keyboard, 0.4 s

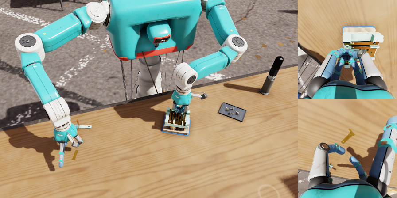R -305 875 576, 0 100 0, -99 0 12, 19, tips 0 -16 111, 96 0 109, 0 17 111, -90 0 114. L 144 850 745, 0 100 4, 57 4 -82, 0, tips 0 6 122, 5 0 123, 0 -6 122, -5 0 122. Base. Camera 922, 1 72 69, 100 -1 0

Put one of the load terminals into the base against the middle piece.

R> d13 f27 s3 x1 L> r2 z7 thumb -1 14 5 index 25 1 15 middle -2 -19 9 ring -22 1 12
